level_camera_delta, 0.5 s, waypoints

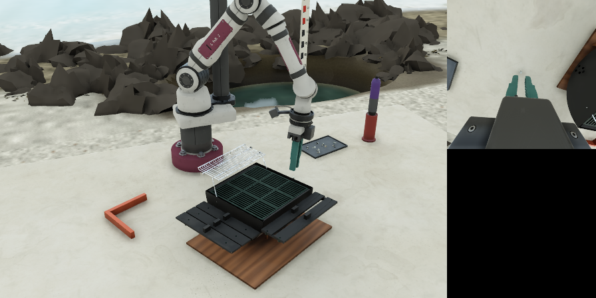R 193 719 1236, -8 100 -2, -49 -6 -87, 14. Camera 773, -1 47 88, 100 3 0

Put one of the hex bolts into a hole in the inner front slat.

R499504499501511491500
